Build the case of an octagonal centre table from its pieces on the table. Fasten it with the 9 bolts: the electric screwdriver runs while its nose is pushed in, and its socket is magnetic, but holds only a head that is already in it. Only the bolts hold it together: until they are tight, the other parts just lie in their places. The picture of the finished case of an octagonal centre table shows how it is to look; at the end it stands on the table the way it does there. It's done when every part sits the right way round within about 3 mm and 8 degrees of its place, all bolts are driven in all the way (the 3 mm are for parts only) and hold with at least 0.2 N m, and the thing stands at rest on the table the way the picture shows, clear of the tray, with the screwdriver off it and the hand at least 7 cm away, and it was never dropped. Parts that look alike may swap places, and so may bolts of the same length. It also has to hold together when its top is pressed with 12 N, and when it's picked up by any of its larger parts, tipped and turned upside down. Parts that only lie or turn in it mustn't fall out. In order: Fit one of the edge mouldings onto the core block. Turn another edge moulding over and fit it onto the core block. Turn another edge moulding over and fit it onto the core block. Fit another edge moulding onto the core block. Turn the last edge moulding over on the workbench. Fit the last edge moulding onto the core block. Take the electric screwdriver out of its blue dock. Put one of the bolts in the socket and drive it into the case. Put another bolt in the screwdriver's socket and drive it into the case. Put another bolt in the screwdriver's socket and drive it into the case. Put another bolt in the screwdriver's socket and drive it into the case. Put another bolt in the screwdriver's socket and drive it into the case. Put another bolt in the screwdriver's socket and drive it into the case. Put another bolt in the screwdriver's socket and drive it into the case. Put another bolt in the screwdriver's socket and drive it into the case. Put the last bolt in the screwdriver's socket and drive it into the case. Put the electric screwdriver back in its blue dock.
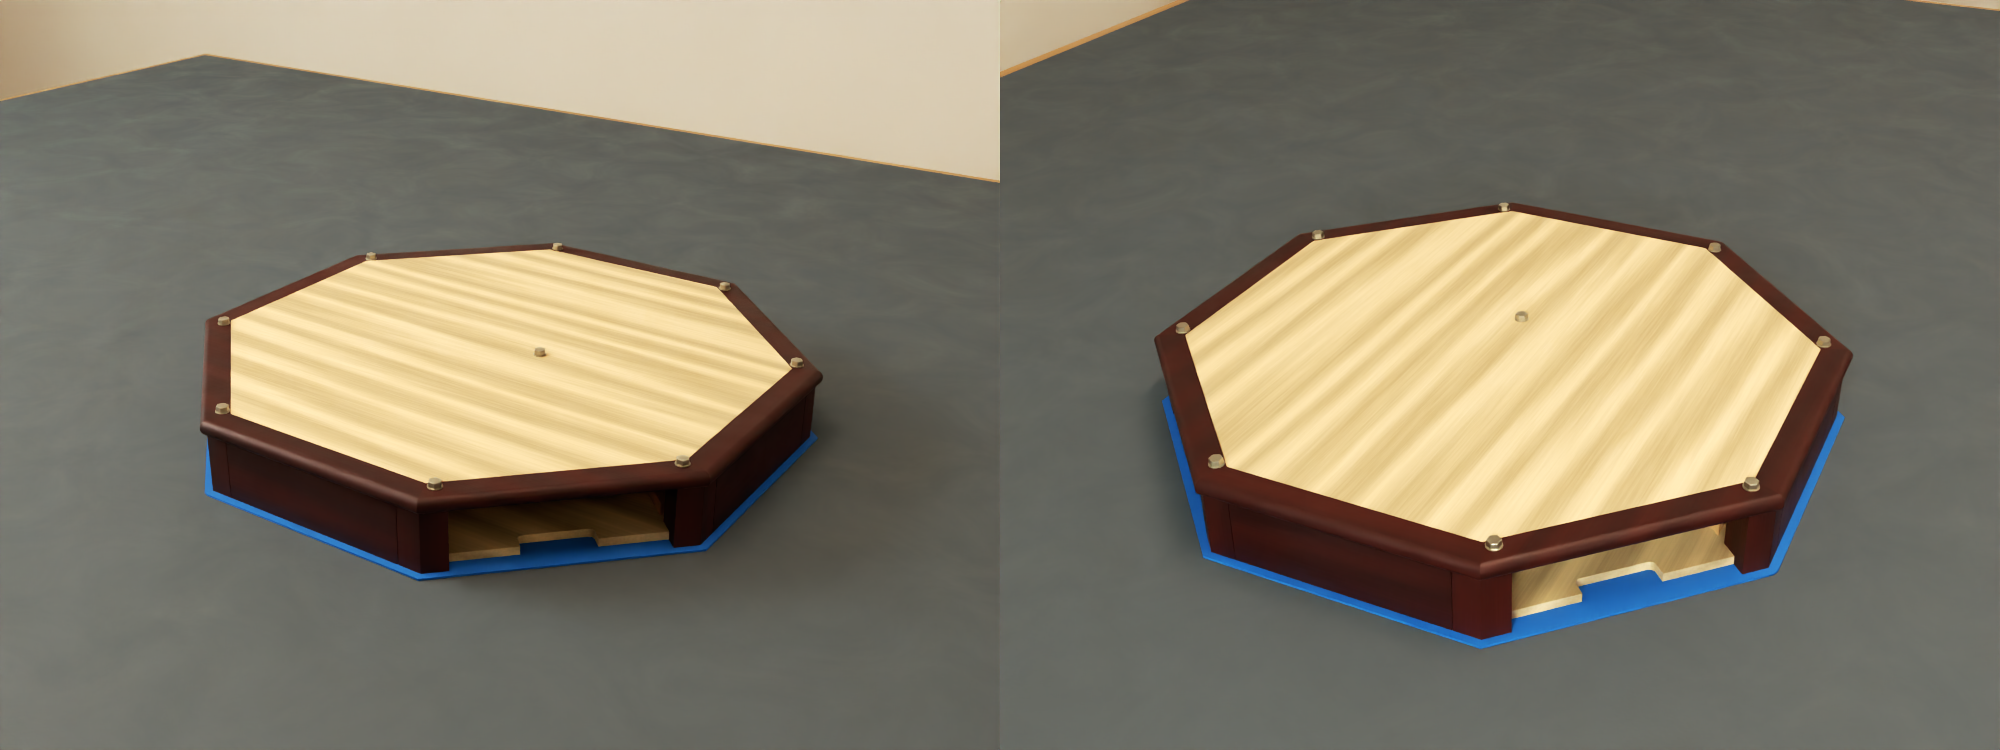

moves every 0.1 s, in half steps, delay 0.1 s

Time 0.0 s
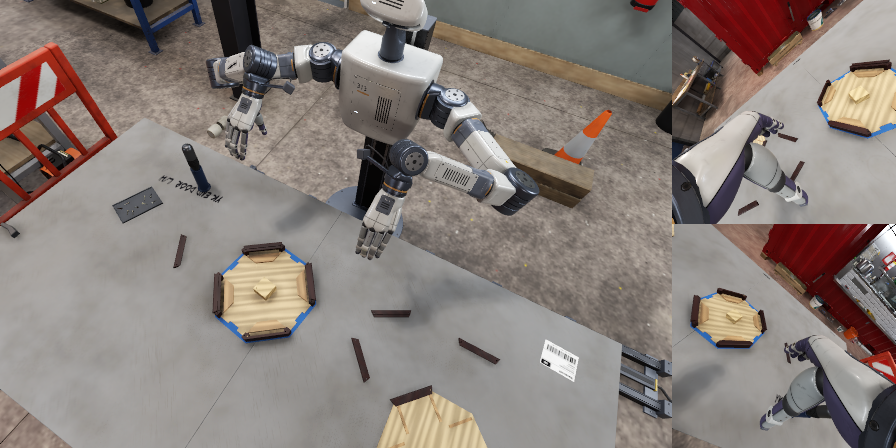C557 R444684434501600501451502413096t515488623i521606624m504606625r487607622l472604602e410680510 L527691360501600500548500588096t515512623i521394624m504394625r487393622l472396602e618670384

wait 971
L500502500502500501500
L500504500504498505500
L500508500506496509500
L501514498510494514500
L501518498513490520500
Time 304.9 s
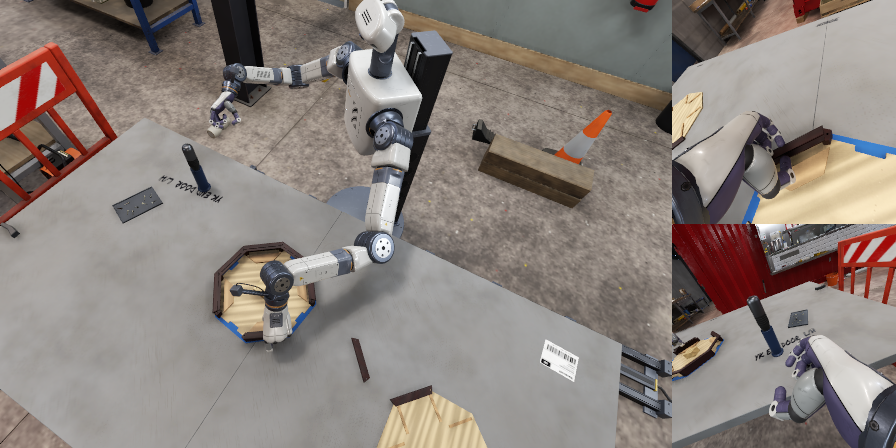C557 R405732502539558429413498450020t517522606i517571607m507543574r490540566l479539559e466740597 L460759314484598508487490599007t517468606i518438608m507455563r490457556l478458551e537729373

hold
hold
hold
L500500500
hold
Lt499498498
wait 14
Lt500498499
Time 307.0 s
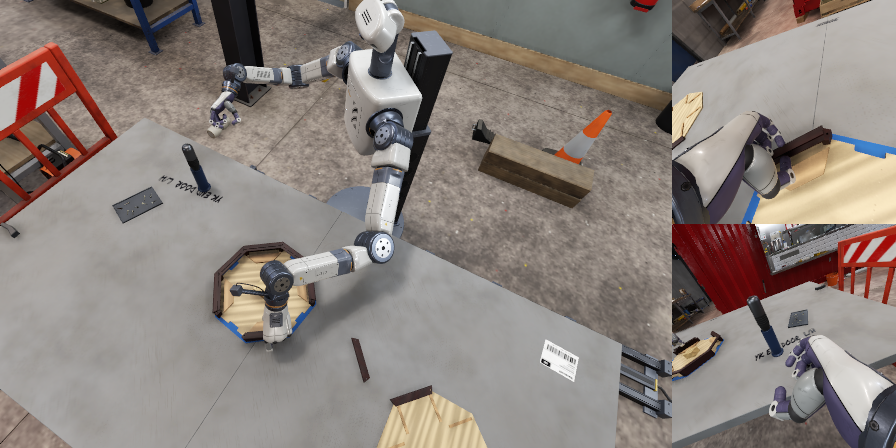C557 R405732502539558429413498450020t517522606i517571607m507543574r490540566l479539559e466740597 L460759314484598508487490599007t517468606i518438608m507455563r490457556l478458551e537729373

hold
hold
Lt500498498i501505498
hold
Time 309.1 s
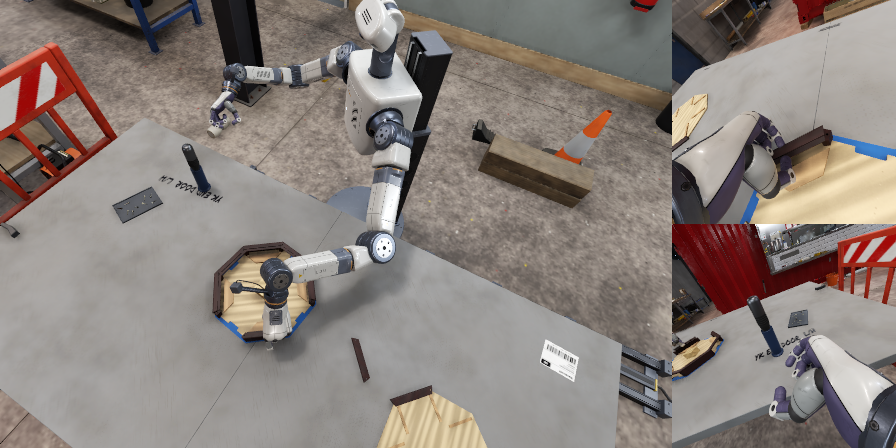C557 R405732502539558429413498450020t517522606i517571607m507543574r490540566l479539559e466740597 L460759314485599503485495599006t518468607i518440607m507455563r490457556l479458551e538729373

hold
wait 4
Li500504499
hold
hold
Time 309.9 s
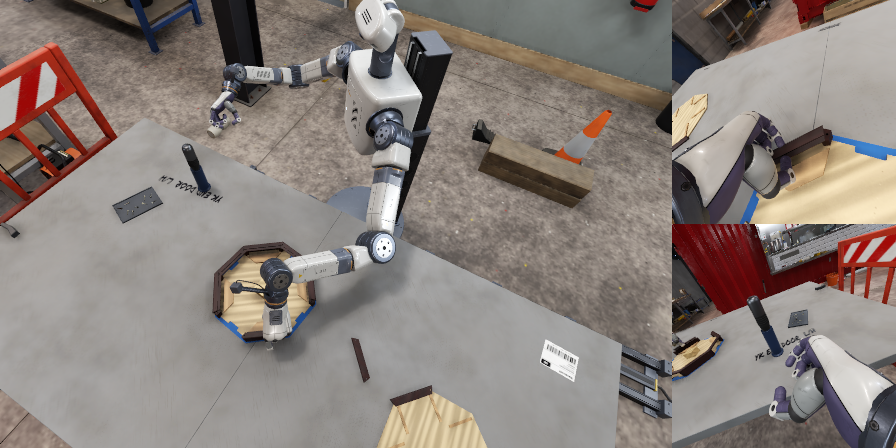C557 R405732502539558429413498450020t517522606i517571607m507543574r490540566l479539559e466740597 L459759314485599503485495599006t518468606i518440607m507455563r490457556l479458551e538729373

hold
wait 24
Lt501496497
hold
hold
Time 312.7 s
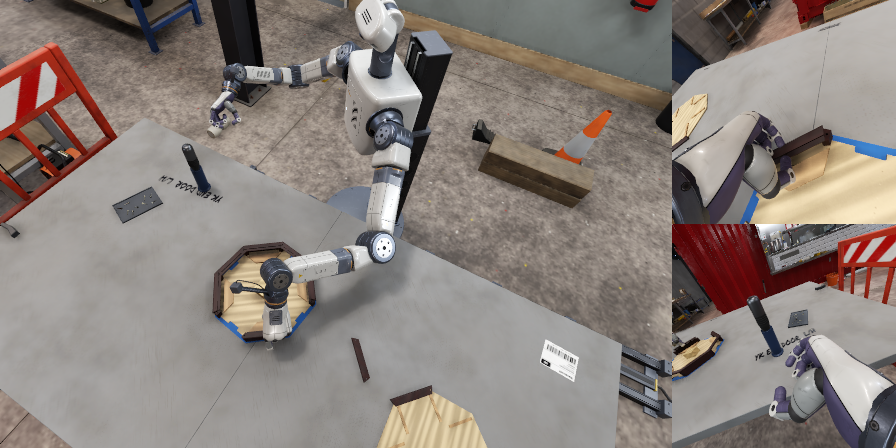C557 R405732502539558429413498450020t517522606i517571607m507543574r490540566l479539559e466740597 L459759314485599503485495599006t518468606i518440608m507455563r490457556l479458551e538729373

hold
hold
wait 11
Lt500496498
hold
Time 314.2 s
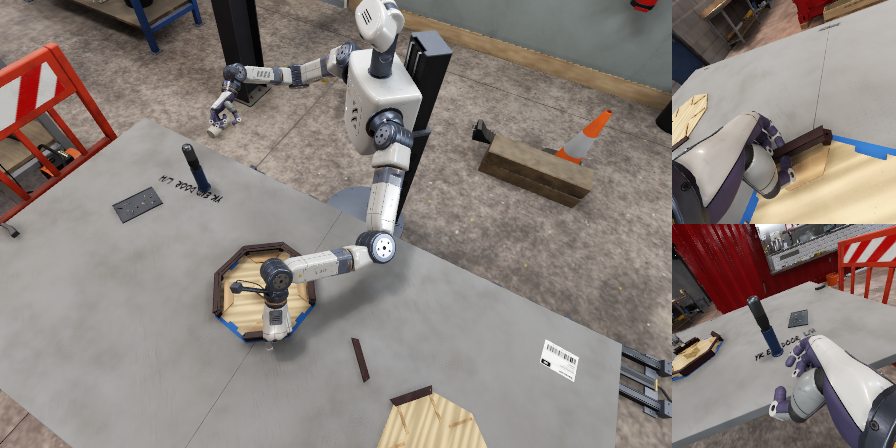C557 R405732502539558429413498450020t517522606i517571607m507543574r490540566l479539559e466740597 L459759314485599503485495599006t518468606i518439608m507455563r490457556l479458551e538729373

hold
hold
Lt500496497
hold
hold
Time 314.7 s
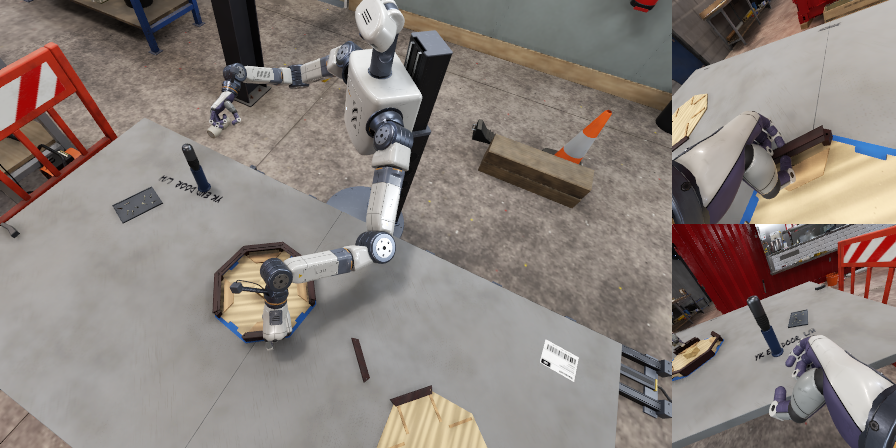C557 R405732502539558429413498450020t517522606i517571607m507543574r490540566l479539559e466740597 L459759314485599503485495599006t518468606i518439608m507455563r490457556l479458551e538729373

hold
hold
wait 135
Lt500498499i501502500
Lt500500499i500501500
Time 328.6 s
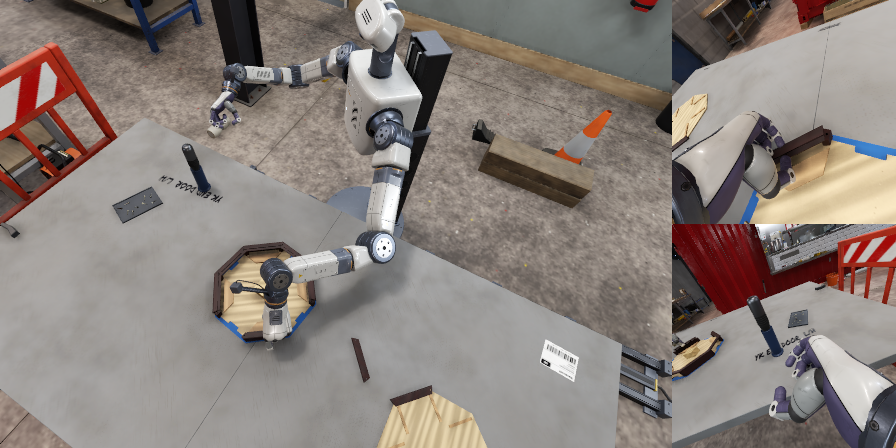C557 R405732502539558429413498450020t517522606i517571607m507543574r490540566l479539559e466740597 L459759314485599503485495599006t518468606i518439608m507455563r490457556l479458551e538729373

Lt500502500i500498500
Lt500505500i499496499
Lt499507500i499492499m500501503r500501502l500501501
Li499494499m500501506r500501505l500502505
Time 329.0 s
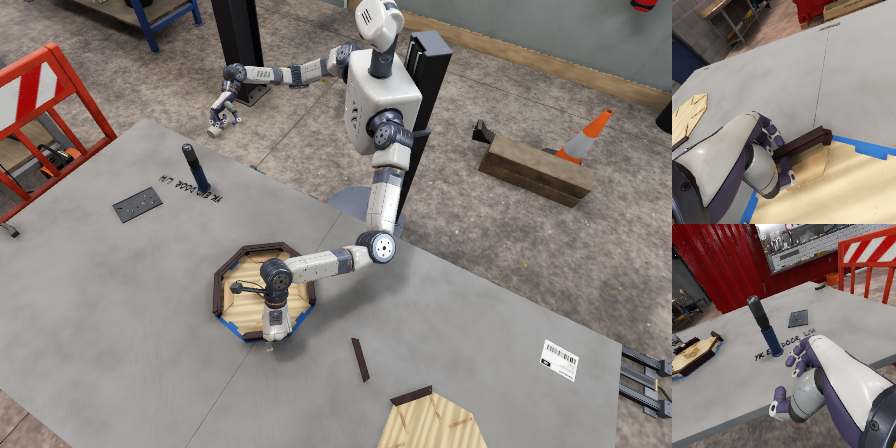C557 R405732502539558429413498450020t517522606i517571607m507543574r490540566l479539559e466740597 L459759314485599503485495599011t518471606i518436608m507455563r490457556l479458551e538729373

Lt500502500i500497500m500500506r500501505l500503506
Lm500500506r500501505l500502505
Lm500500505r500501505l500501504
Lm500500504r500501504
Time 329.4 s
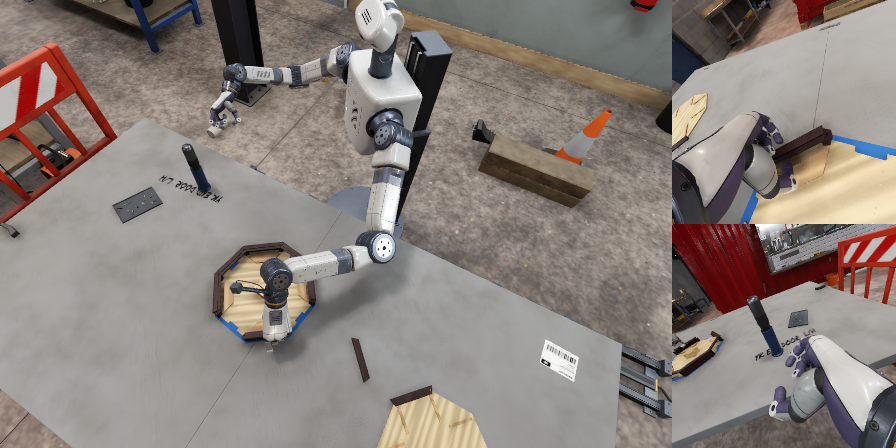C557 R405732502539558429413498450020t517522606i517571607m507543574r490540566l479539559e466740597 L459759314485599503485495599016t517475606i517431608m507456571r490458562l479461557e538729373

L500490500r500501503
L503472499500502500500
L512454496500512500500
L528440494498524499500
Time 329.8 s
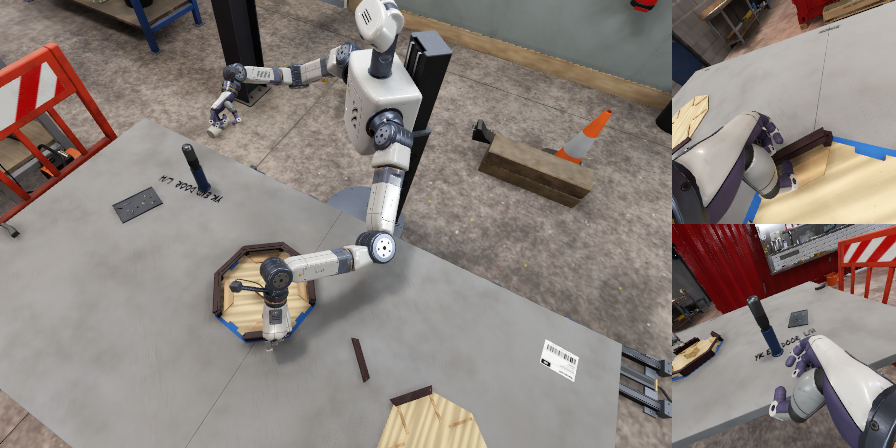C557 R405732502539558429413498450020t517522606i517571607m507543574r490540566l479539559e466740597 L460756314485599503487495599016t517475606i517431608m507456574r490460566l479461559e538728373

L544448491497532498500t500501500
L558464488497538498500
L566484483497540498500i500499500
L570494481497538498500
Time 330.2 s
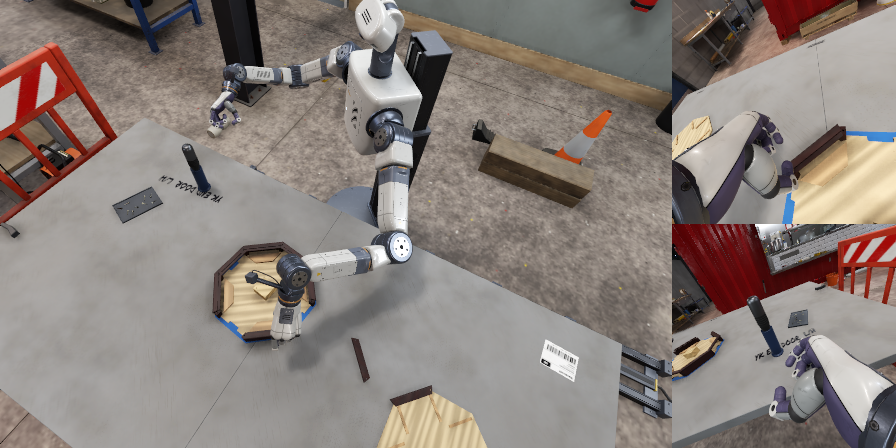C557 R405732502539558429413498450020t517522606i517571607m507543574r490540566l479539559e466740597 L469747312487599504509497600017t517476606i517431608m507456574r490460566l479461559e549723369

L570500481497538498500
L572500485497540498500
L575500484498540496500
L575500480498538496500
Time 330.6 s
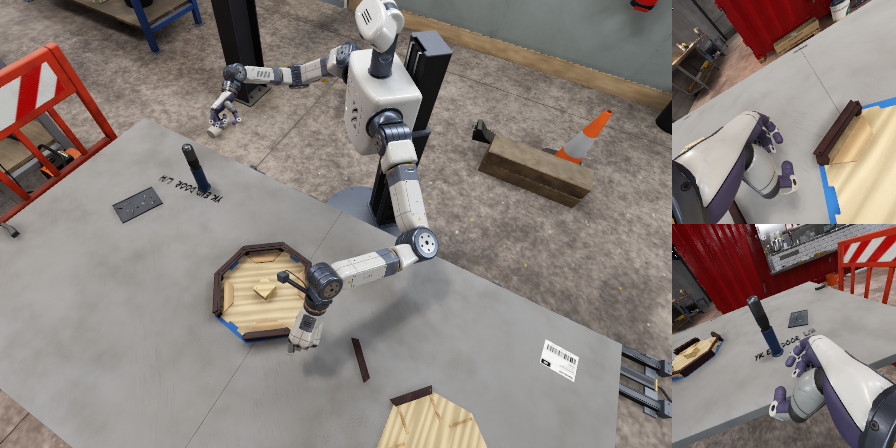C557 R405732502539558429413498450020t517522606i517571607m507543574r490540566l479539559e466740597 L483747309490599505535499594018t517476606i517430608m507456574r490460566l479461559e566718369

L575502477497538498500t500501500
L574502479497538498500
L575502484495538497500i499499500
L575500484495538497500
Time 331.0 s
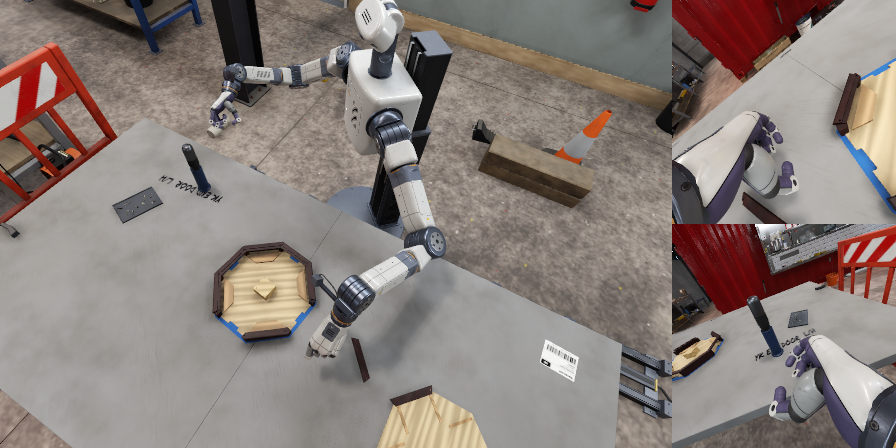C557 R405732502539558429413498450020t517522606i517571607m507543574r490540566l479539559e466740597 L498747305493600504558500581019t517477606i517430608m507456574r490460566l479461559e575724373

L575500484496538495500
L573500483498538496500
L572504485497540498500
L566510486497540498500
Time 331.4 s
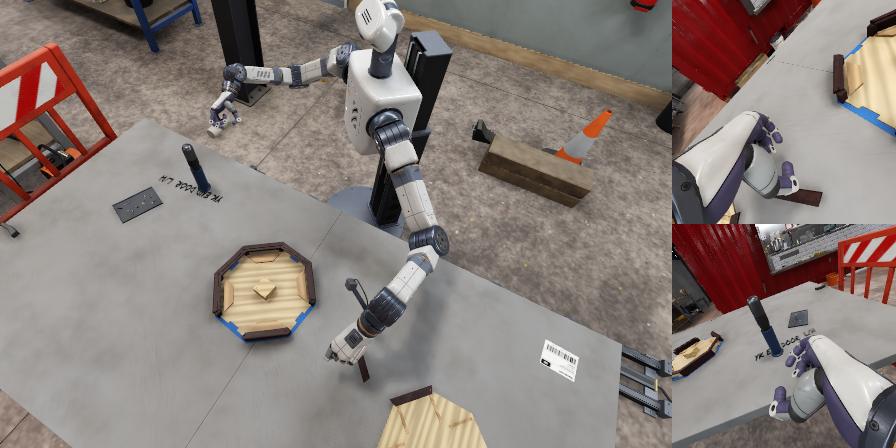C557 R405732502539558429413498450020t517522606i517571607m507543574r490540566l479539559e466740597 L513747302496600503577501563019t517477606i517429608m507456574r490460566l479461559e579727376

L558524488496538495500
L547540487496538495500
L535556490495538497500
L526564493497536498500
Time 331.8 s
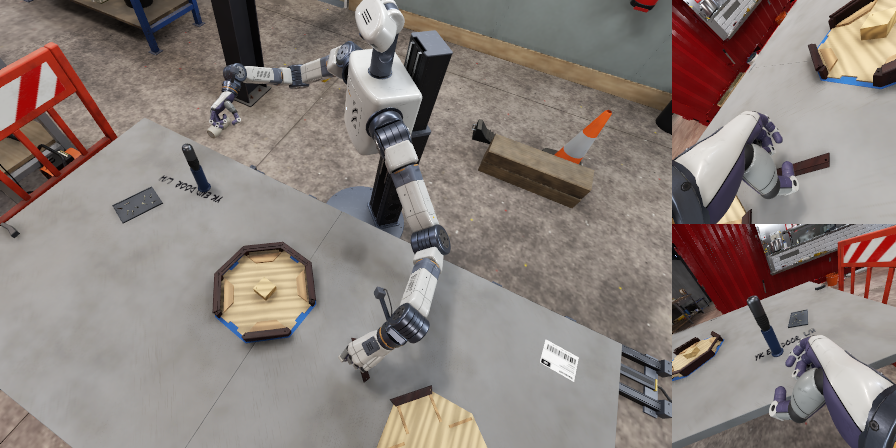C557 R405732502539558429413498450020t517522606i517571607m507543574r490540566l479539559e466740597 L524752300499600501591500541019t517477606i517429608m507456574r490460566l479461559e581727376

L519564496497528498500
L509554497
L504538498498506499500
hold
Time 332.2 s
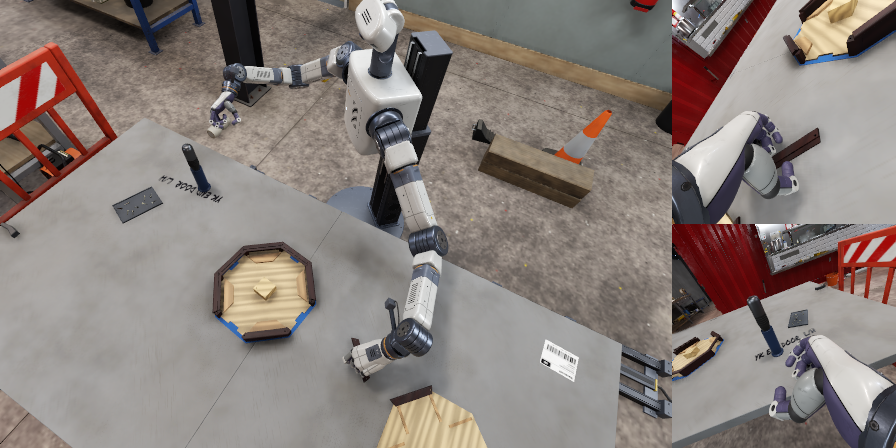C557 R405732502539558429413498450020t517522606i517571607m507543574r490540566l479539559e466740597 L527764299500600500597500526019t517477606i517429608m507456574r490460566l479461559e579728377

L500504500
hold
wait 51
L500506500
L499512502
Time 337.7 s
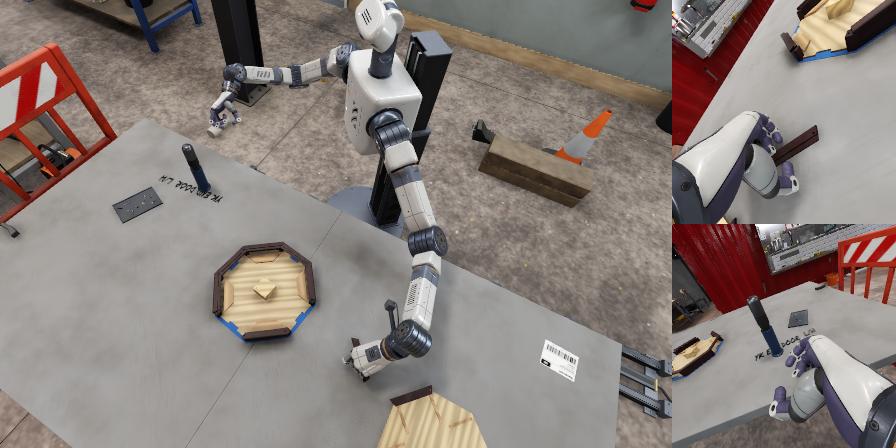C557 R405732502539558429413498450020t517522606i517571607m507543574r490540566l479539559e466740597 L527765299500600499597500525019t517477606i517429608m507456574r490460566l479461559e579728377

L499514502
L500510500
hold
hold
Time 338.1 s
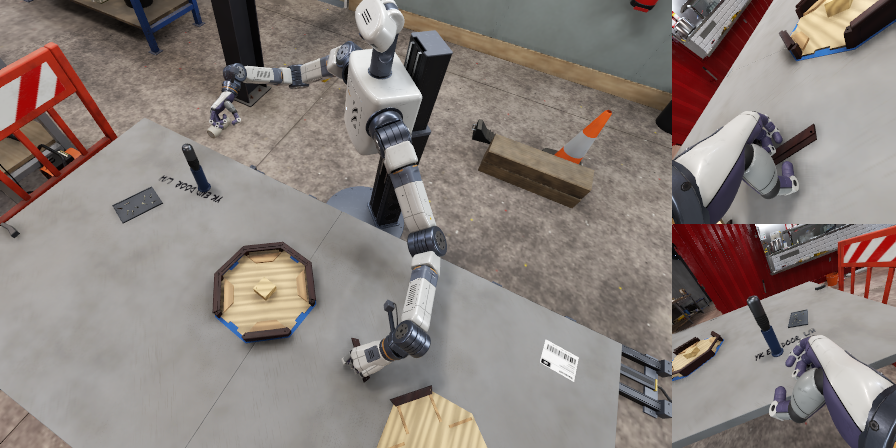C557 R405732502539558429413498450020t517522606i517571607m507543574r490540566l479539559e466740597 L527767299500600499597500525019t517477606i517430607m507456574r490460566l479461559e579729377

hold
Lt500497500i500503500
Lt500495500i500504500
hold
Li500504501
L500502500i500504501
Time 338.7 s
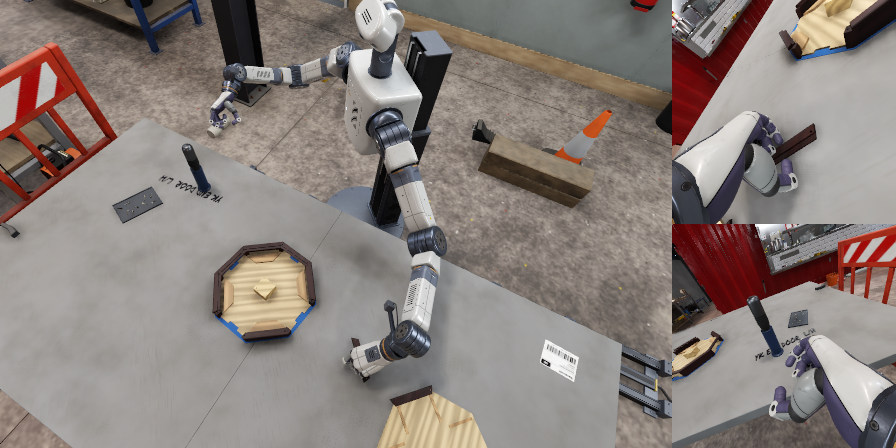C557 R405732502539558429413498450020t517522606i517571607m507543574r490540566l479539559e466740597 L527767299500600499597500525014t517473606i517433607m507456574r490460566l479461559e579729377

Lt500498500i500504500
Lt500498500i500505500
Lt500497500i500505500
Lt500497500
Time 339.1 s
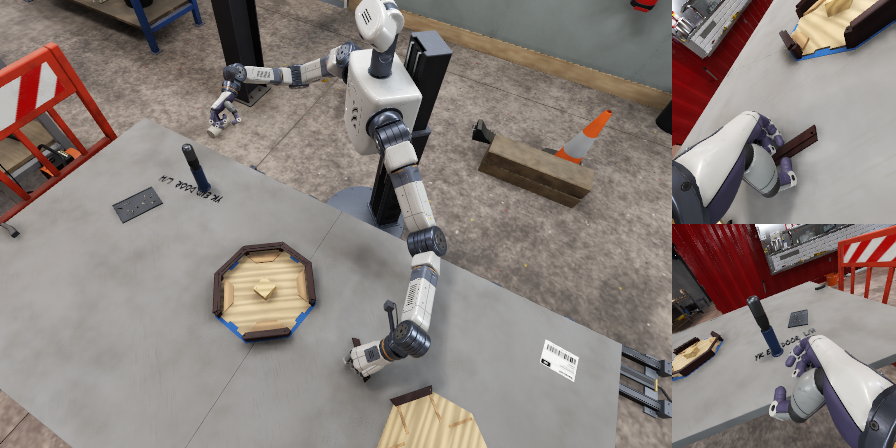C557 R405732502539558429413498450020t517522606i517571607m507543574r490540566l479539559e466740597 L527767299500600499597500525009t517470606i518437608m507456574r490460566l479461559e579729377

Lt500500499i500501500
Lt501498498i501503498m500500498r500500498l500499498
Lt501497498i501504498m500500497r500500497l501500497
Lt501495499i501505499m500500497l501500497e480518501
L500500500t500496499m500500497r500500497l501500497
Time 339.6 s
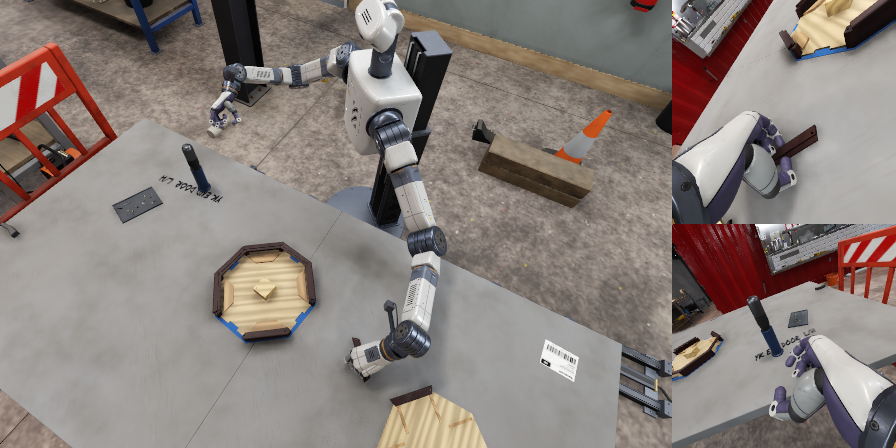C557 R405732502539558429413498450020t517522606i517571607m507543574r490540566l479539559e466740597 L527767299500600499597500525008t518469606i518438607m507456572r490460564l479461558e579729377

Lm500500497r500500497
L500502500i500505498m500500497l500500498
Lm500500497r500499497l500500498
Lm500500497l500500498
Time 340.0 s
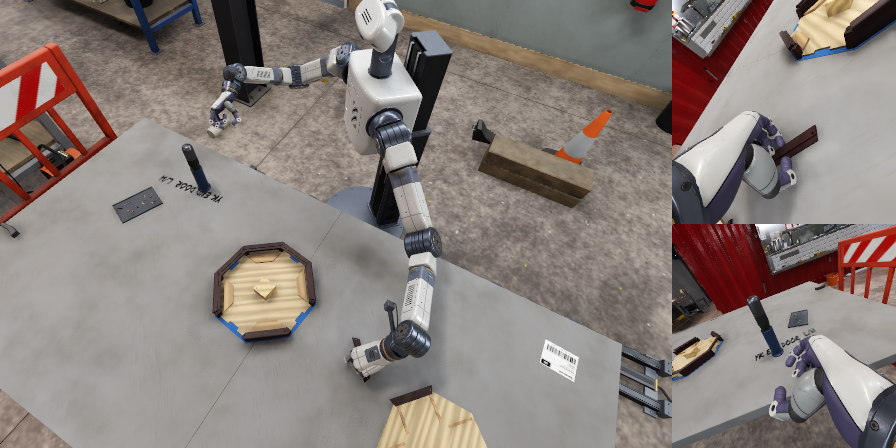C557 R405732502539558429413498450020t517522606i517571607m507543574r490540566l479539559e466740597 L527767299500600499597500525008t518469607i518438608m507456568r490460561l480461555e576731377

Lm500500497r500499497l500499498
Lm500500497r500499497
Lm500499498
Lr500499498l500499499
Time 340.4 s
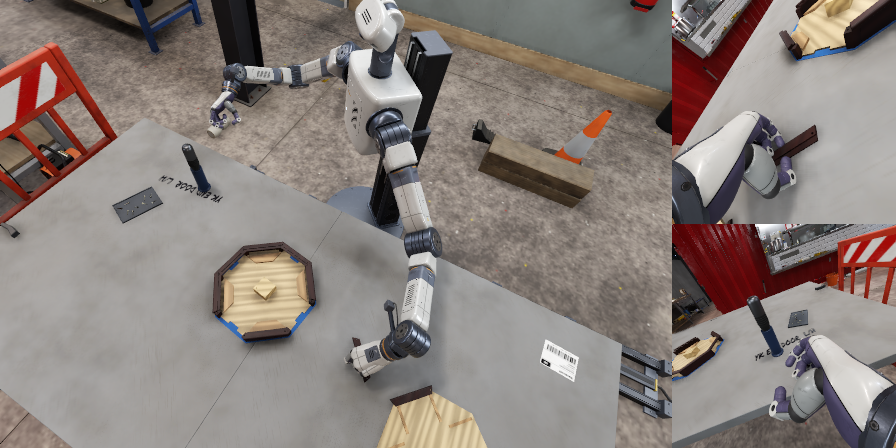C557 R405732502539558429413498450020t517522606i517571607m507543574r490540566l479539559e466740597 L527767299500600499597500525008t517469607i518438608m507456564r490458558l479460552e576731377

Lm500499499r500499499
hold
Ll499499500
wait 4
L500490500l501500500
L500474500
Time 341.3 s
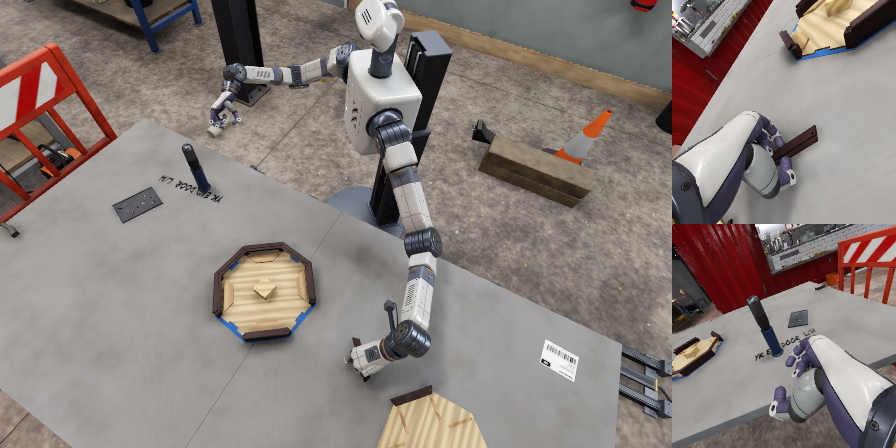C557 R405732502539558429413498450020t517522606i517571607m507543574r490540566l479539559e466740597 L527767299500600499597500525008t517469607i518438608m507455563r490457556l478458551e576731377

L498448499
L500428500i501504498
L500418500
L501418498
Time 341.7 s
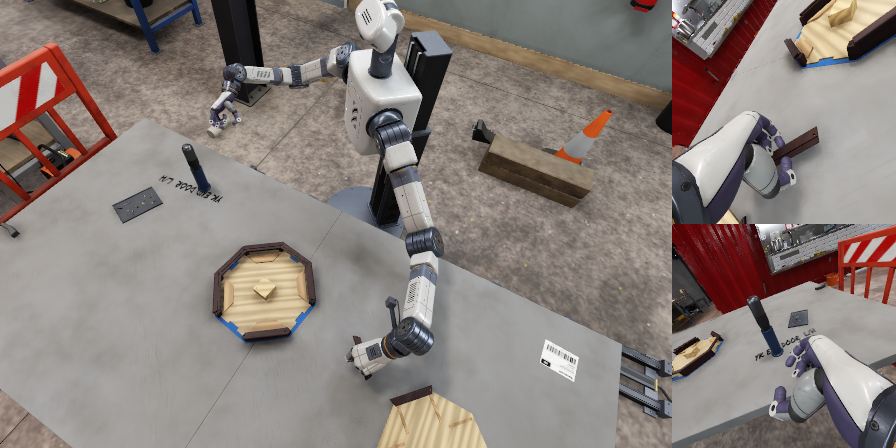C557 R405732502539558429413498450020t517522606i517571607m507543574r490540566l479539559e466740597 L527758299500600499597500525008t517469607i518439608m507455563r490457556l478458551e577729376

L501432498
L500450500
L502472501
L500488500
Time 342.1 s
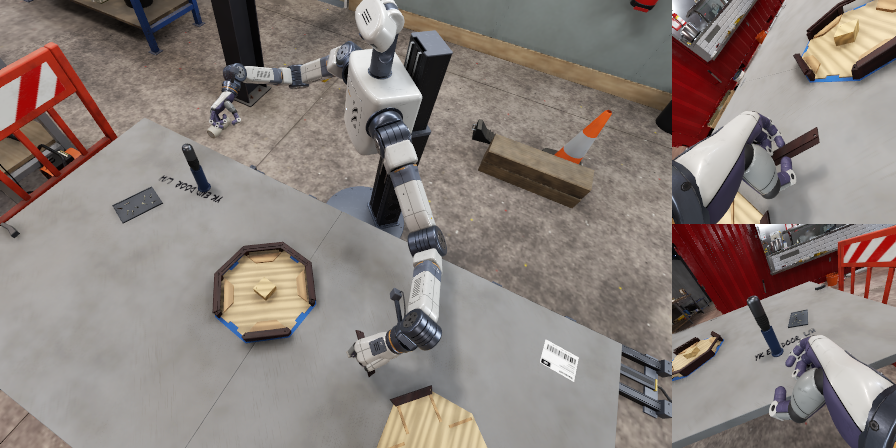C557 R405732502539558429413498450020t517522606i517571607m507543574r490540566l479539559e466740597 L527745299500600499597500525008t517469607i518439607m507455563r490457556l478458551e577723373

hold
hold
hold
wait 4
B503497494
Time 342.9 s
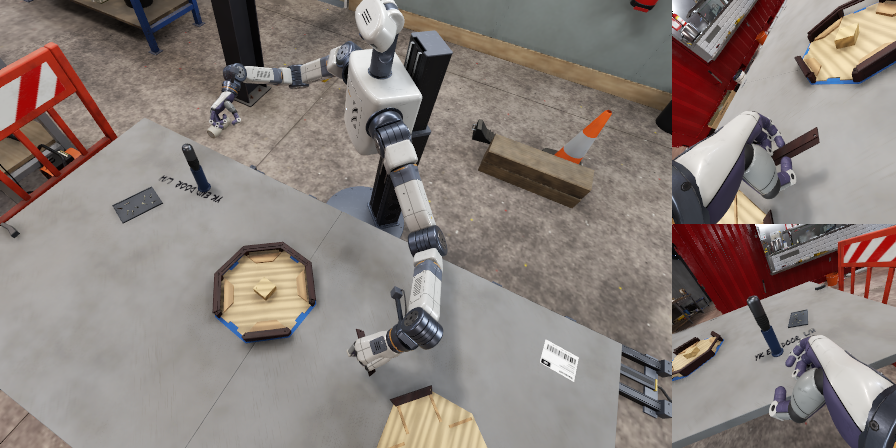C557 R405732502539558429413498450020t517522606i517571607m507543574r490540566l479539559e466740597 L527743299500600499597500525008t517469607i518439607m507455563r490457556l478458551e577722373

B511490480
B521480461
B529473447
B534471440
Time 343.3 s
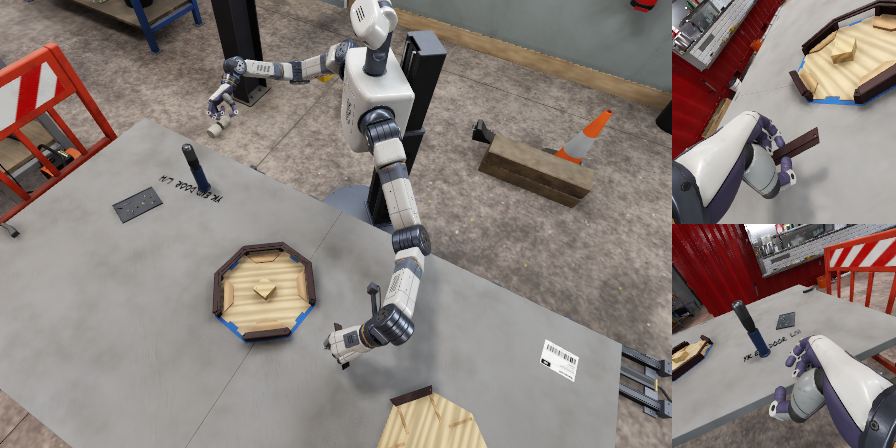C557 R399732517534559426410498457020t517522606i517571607m507543574r490540566l479539559e466740605 L505744305500600500598500518008t517469607i518439607m507455563r490457556l478458551e564723375

B534473442
B529480453
Lt501496497 B519488470
hold
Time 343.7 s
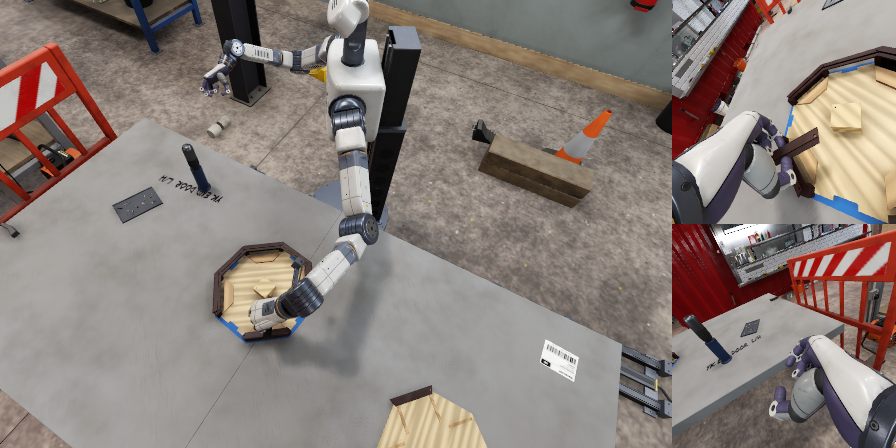C557 R386732549522558422404498472020t517522606i517571607m507543574r490540566l479539559e467740626 L457743323501600499600499502008t517469607i518439607m507455563r490457556l478458551e526722382

hold
hold
hold
hold
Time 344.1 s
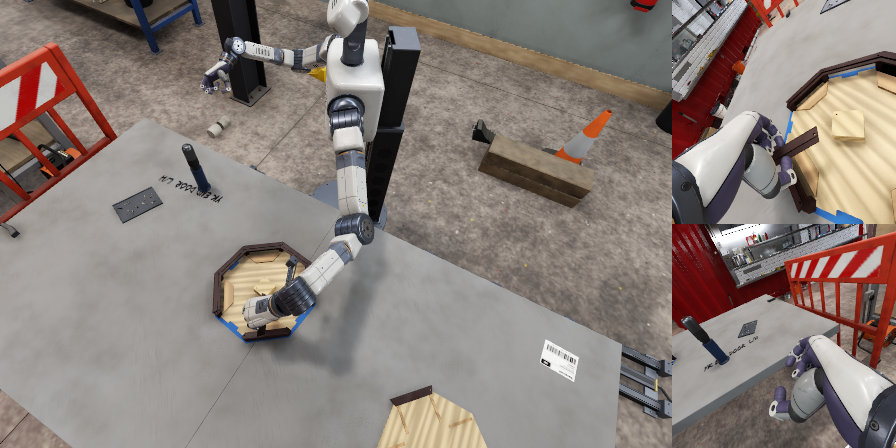C557 R387732550521558422404498472020t517522606i517571607m507543574r490540566l479539559e468740628 L456744324500600499600500501008t518469607i518438607m507455563r490457556l478458551e521722384

hold
Lt500496497
hold
hold
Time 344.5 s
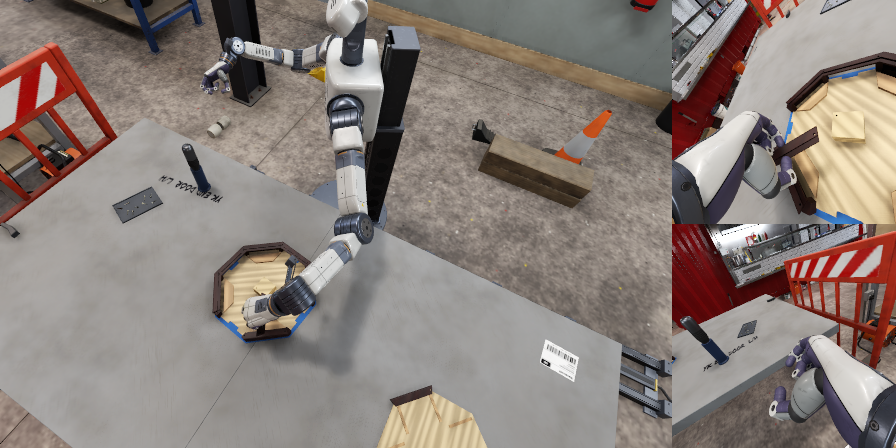C557 R386732550521558422404498472020t517522606i517571607m507543574r490540566l479539559e468740628 L456743324500600499600500501008t518469607i518438607m507455563r490457556l478458551e521723384

Li500504499
hold
hold
hold
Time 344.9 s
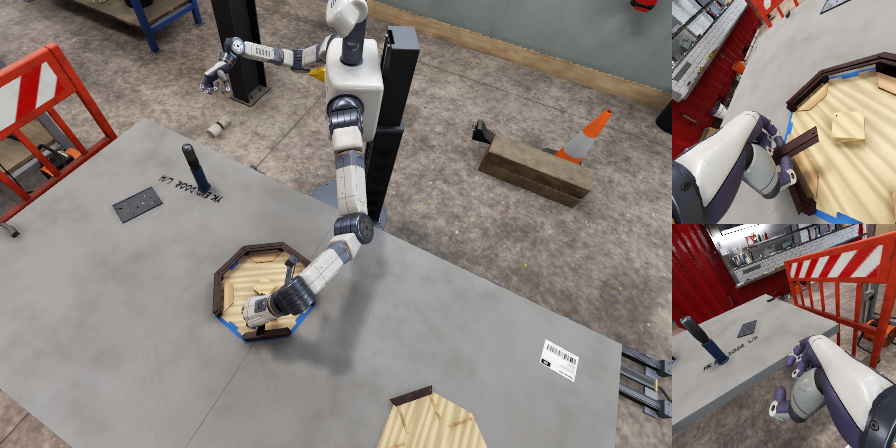C557 R386732551521558422404498472020t517522606i517571607m507543574r490540566l479539559e468740628 L456743324500600499600500501008t518469607i518438608m507455563r490457556l478458551e521723384

hold
hold
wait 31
L489500498502492501500
L476502496503480499500
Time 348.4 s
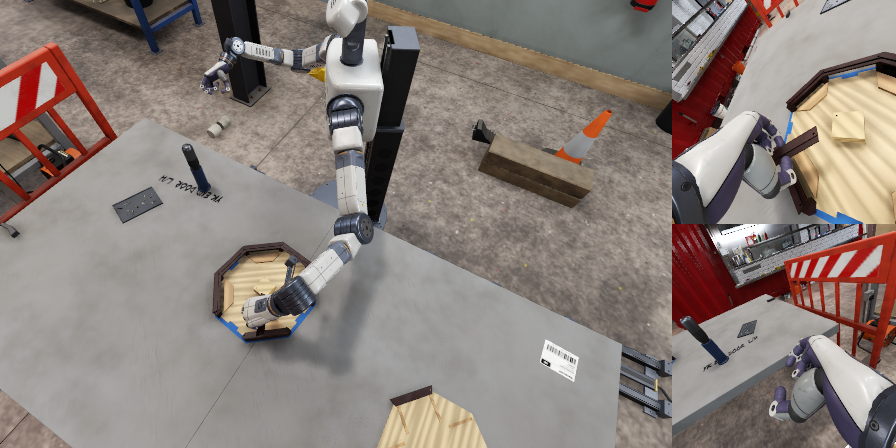C557 R386732551521558422404498472020t517522606i517571607m507543574r490540566l479539559e468740628 L456743324500600499600500502008t518469607i518438608m507455563r490457556l478458551e521723384

L463500495504470501500t499496497
L458500494506464499500
L454498494506462499500
L455500492506462499500
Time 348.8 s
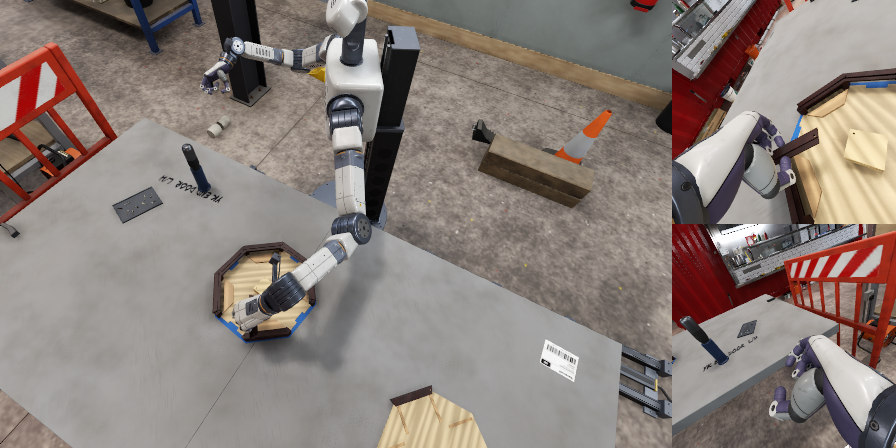C557 R386732551521558422404498472020t517522606i517571607m507543574r490540566l479539559e468740628 L448743323500600503598499522008t517469606i518438608m507455563r490457556l478458551e520722384

L455500492504464501500t501497498
L455500492504464501500
L457502493504464501500
L461506494504462501500
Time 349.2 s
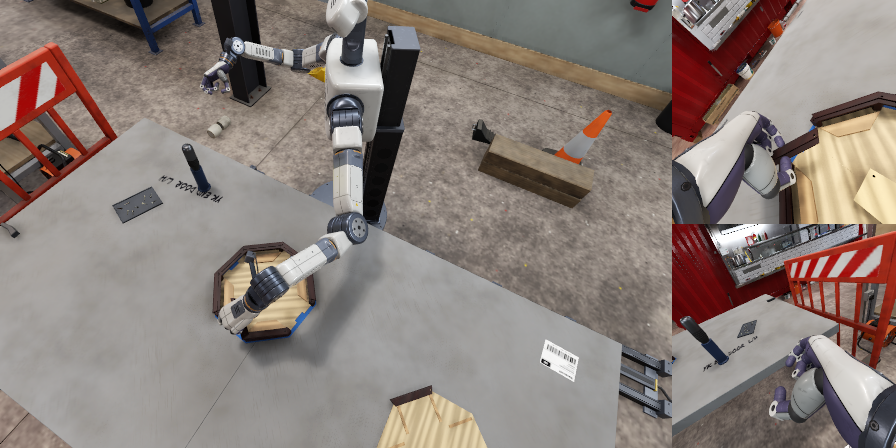C557 R386732550521558422404498472020t517522606i517571607m507543574r490540566l479539559e468740628 L439743321500600507589497546008t517469607i518438608m507455563r490457556l478458551e516720383

L467514495504462501500
L472522496506464499500
L475532498506464499500
L479538496506464499500e493500500
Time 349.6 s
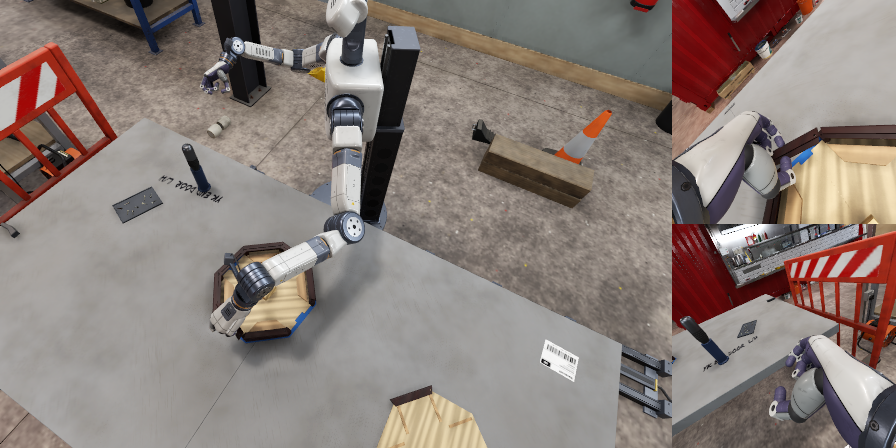C557 R386732551521558422404498472020t517522606i517571607m507543574r490540566l479539559e468740628 L433747320498599510574495567008t517469607i518438608m507455563r490457556l478458551e514719382

L485542497504470501500
L491540499503480499500
L496530499500490500500
hold
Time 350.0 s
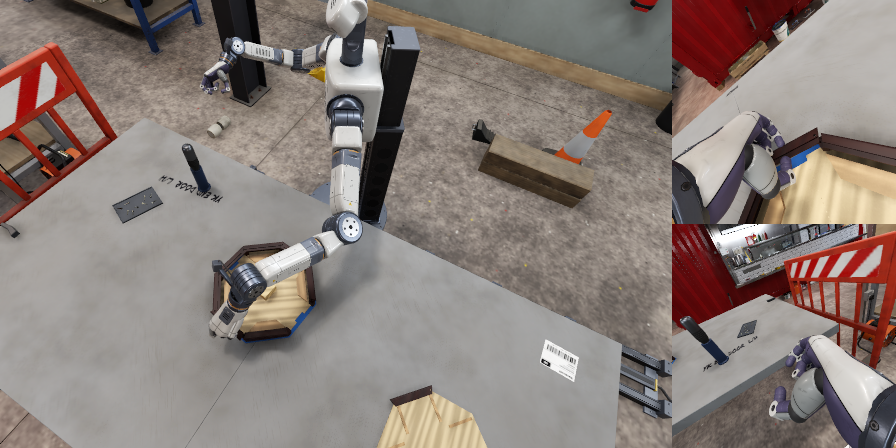C557 R386732550521558422404498472020t517522606i517571607m507543574r490540566l479539559e468740628 L430754320496599512561493579008t517469607i518438608m507455563r490457556l478458551e512720382

hold
Li501505498
hold
hold
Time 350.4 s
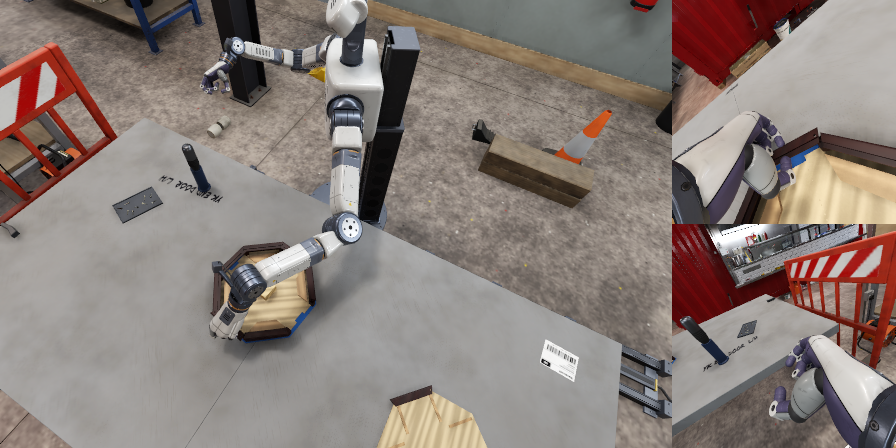C557 R386732551521558422404498472020t517522606i517571607m507543574r490540566l479539559e468740628 L430755320496599512561493579008t517469607i518438608m507455563r490457556l478458551e512720383

hold
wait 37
L501508503502498501500
L501514503503496502500
L501518503502496504500
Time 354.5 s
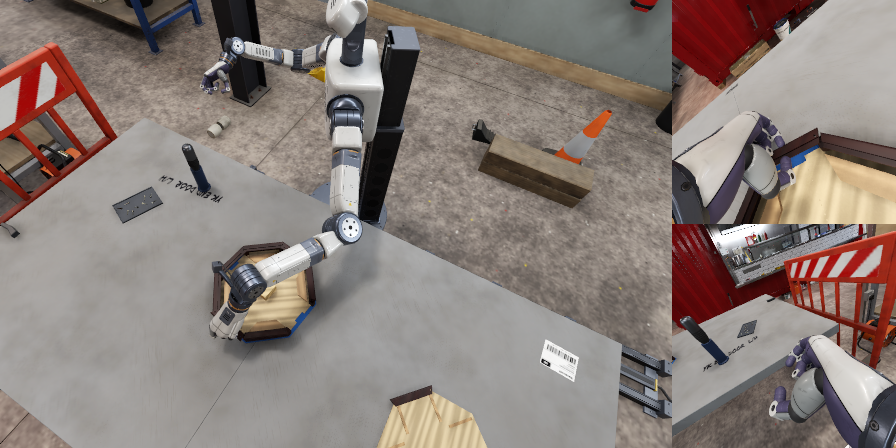C557 R386732551521558422404498472020t517522606i517571607m507543574r490540566l479539559e468740628 L430756320496599512560493579008t517469607i518438608m507455563r490457556l478458551e512721383

L502512501
L502508504502498501500
hold
L501502503
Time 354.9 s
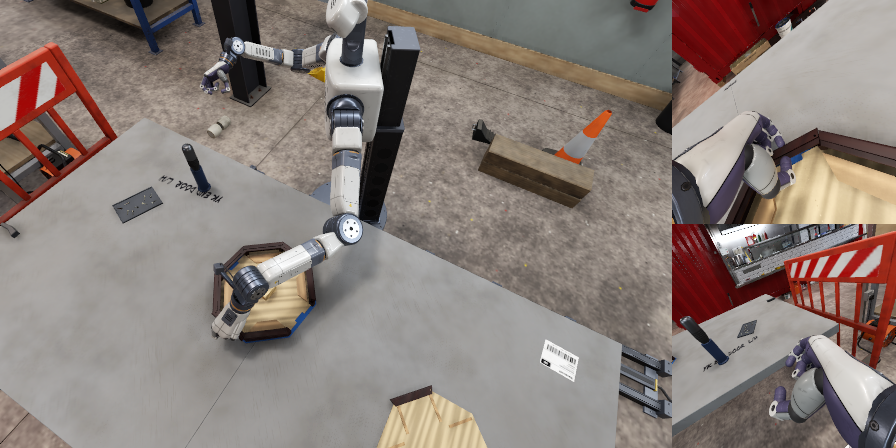C557 R386732550521558422404498472020t517522606i517571607m507543574r490540566l479539559e468740628 L430758320494599513559493580008t517469607i518438608m507455563r490457556l478458551e513723384

hold
L502500501
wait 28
Lt501497498
hold
